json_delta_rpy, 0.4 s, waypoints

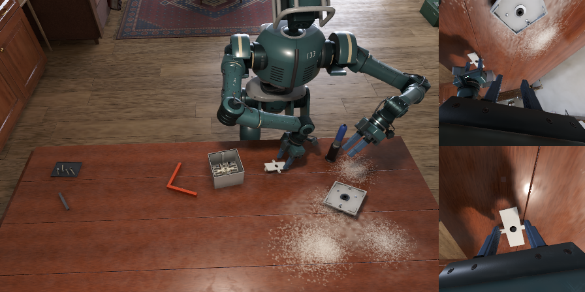R 372 -40 45, 9 -28 -96, 96 28 1, 51. L 479 152 239, 30 -64 -70, 92 -1 40, 40. Base. Camera 1177 -335 1121, -64 2 -77, 4 100 -1

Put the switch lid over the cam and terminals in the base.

{"right": {"position": {"x": -0.1, "y": -2.0, "z": -10.0}, "rotation": {"roll": 0.3, "pitch": -0.1, "yaw": 0.1}, "grip": 0.51}, "left": {"position": {"x": 0.1, "y": -0.1, "z": -0.1}, "rotation": {"roll": 0.0, "pitch": -0.1, "yaw": 0.0}, "grip": 0.35}, "base": {"forward": 0.1, "left": 0.2, "turn_left": 0.0}}
